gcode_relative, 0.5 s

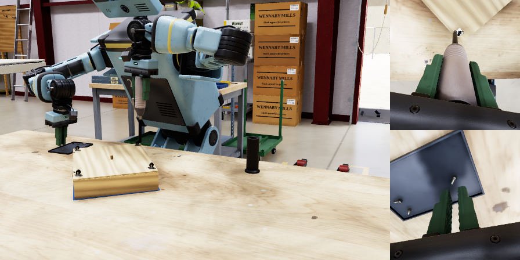R 430 -143 796, 1 -18 -98, 100 9 0, 10. L 346 212 990, 1 -6 -100, -1 -100 6, 33. Base. Camera 1254 1145 1168, -77 -60 -22, -61 79 -1

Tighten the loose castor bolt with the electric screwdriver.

T2 G91 G1 X-0.1 Y-0.9 Z-7.6 A0.0 B0.0 C0.0 S0.6
